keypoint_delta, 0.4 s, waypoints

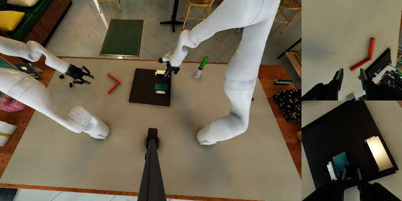R 105 710 546, -30 95 -3, 48 18 86, 22. L -436 707 518, 61 79 -1, 63 -47 62, 41. Camera 805, 0 89 45, 100 0 0

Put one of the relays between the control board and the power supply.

R483508509580518524546503492 L416493500455534527490504491
